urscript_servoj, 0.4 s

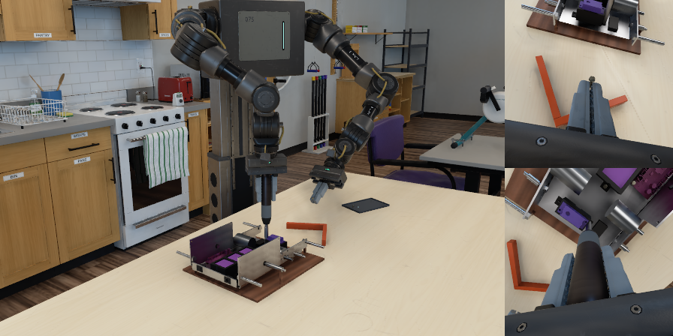R joints 82 25 -121 83 -56 -3 -11, 531 -246 169, 0 0 -100, -34 -94 0, 30. L joints 51 21 -110 82 2 -8 -122, 474 -26 106, 27 -75 -60, -94 -34 1, 2. Torso joints 928. Base. Camera 1646 -928 602, -84 48 -26, 50 87 -2
servoj([1.4293, 0.4436, -2.1053, 1.4513, -0.9745, -0.0595, -0.1951]) # right
rq_move(185) # right
servoj([0.8929, 0.3677, -1.9144, 1.4281, 0.0279, -0.1399, -2.1348]) # left
rq_move(251) # left
set_torso([0.928])
set_base([0.000, 0.000, 0.0000])

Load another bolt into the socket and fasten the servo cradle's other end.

servoj([1.4429, 0.4513, -2.1049, 1.4780, -0.9784, -0.0641, -0.1802]) # right
rq_move(255) # right
servoj([0.8889, 0.3648, -1.9153, 1.4191, 0.0309, -0.1351, -2.1370]) # left
rq_move(255) # left
set_torso([0.930])
set_base([0.000, 0.000, 0.0004])
